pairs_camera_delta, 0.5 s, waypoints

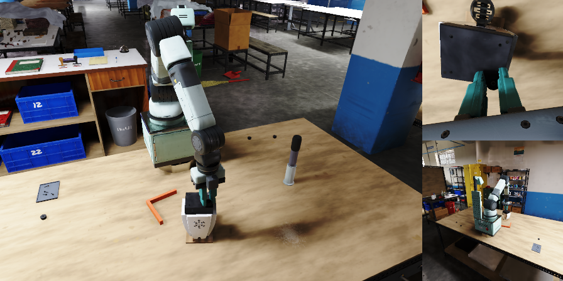R -10 188 895, -1 86 52, 93 -19 33, 20. Camera 797, 1 -86 -52

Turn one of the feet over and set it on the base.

position x=+0 y=+4 z=+3 grip=-1
